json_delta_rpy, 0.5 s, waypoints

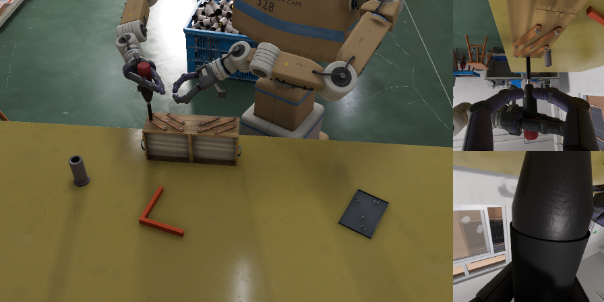R 590 -133 1053, 56 83 1, -83 56 1, 0, tips 0 24 142, 0 31 157. L 497 -135 981, 55 -67 -50, 77 64 0, 11, tips 0 14 130, 0 -14 130. Base. Camera 1282 576 1781, -60 -39 -70, -56 83 1

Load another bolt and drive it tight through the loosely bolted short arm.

{"right": {"position": {"x": 0.0, "y": -0.2, "z": 0.1}, "rotation": {"roll": -0.4, "pitch": 0.0, "yaw": 0.1}, "thumb": {"thumb_x": 12.0, "thumb_y": 33.0, "thumb_z": -34.0}, "index": {"index_x": -11.0, "index_y": -62.0, "index_z": -23.0}}, "left": {"thumb": {"thumb_x": 0.0, "thumb_y": -0.2, "thumb_z": -0.1}, "index": {"index_x": 0.0, "index_y": -0.1, "index_z": -0.1}}, "base": {"forward": 0.0, "left": 0.1, "turn_left": 0.0}}
